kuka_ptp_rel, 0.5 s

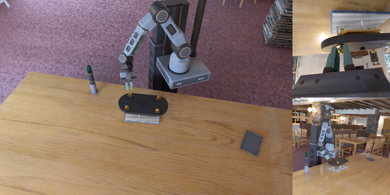R joints 92 27 122 62 46 46, 164 -397 133, 63 -10 -77, 15 99 0, 13. Torso joints 480. Base. Camera 1112 -624 1088, -64 23 -73, 33 94 1

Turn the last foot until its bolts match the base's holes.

PTP_REL {A1 -10.51, A2 -3.72, A3 -6.41, A4 -30.56, A5 2.62, A6 36.05}
GRIP(26.1)
